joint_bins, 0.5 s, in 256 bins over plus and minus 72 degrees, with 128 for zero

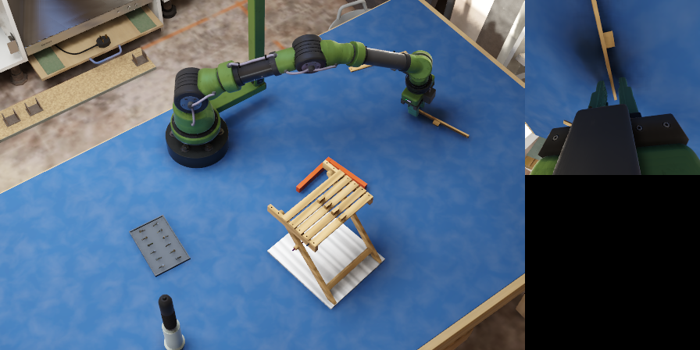R joints -56 63 14 52 -22 66 27, 253 565 24, -8 23 -97, 32 -92 -24, 23. Camera 1139 -574 1605, -48 33 -81, 57 82 0

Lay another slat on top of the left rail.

128 129 128 127 128 128 127 0
